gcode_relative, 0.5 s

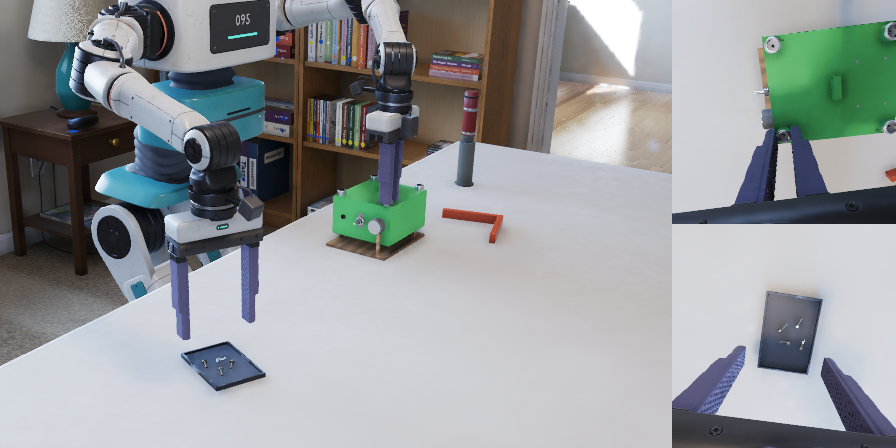R 523 -569 64, 0 0 -100, -42 -91 -1, 92. L 530 -53 121, 0 0 -100, 0 100 0, 17. Camera 1226 -1449 615, -47 81 -34, 86 51 3

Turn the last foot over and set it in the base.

T1 G91 G1 X-0.1 Y0.0 Z0.0
T2 G91 G1 X-3.0 Y-0.1 Z0.7 A0.0 B0.0 C0.0 S0.0
